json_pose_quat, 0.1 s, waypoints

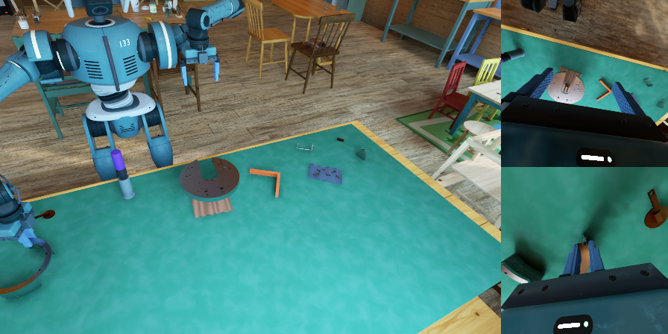R 535 -377 43, 0 0 -100, -93 37 0, 16. L 303 286 379, 0 0 -100, 0 100 0, 110. Base. Camera 1315 -30 876, -66 36 -66, 44 90 6
{"right": {"position": [0.535, -0.377, 0.043], "rotation": [0.001, 0.562, -0.827, 0.000], "gripper": 0.016}, "left": {"position": [0.303, 0.286, 0.379], "rotation": [0.000, 0.000, -1.000, 0.001], "gripper": 0.110}, "base": [0.000, 0.000, 0.000]}

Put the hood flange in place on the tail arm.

{"right": {"position": [0.533, -0.373, 0.064], "rotation": [-0.001, 0.566, -0.824, 0.003], "gripper": 0.000}, "left": {"position": [0.303, 0.286, 0.378]}}
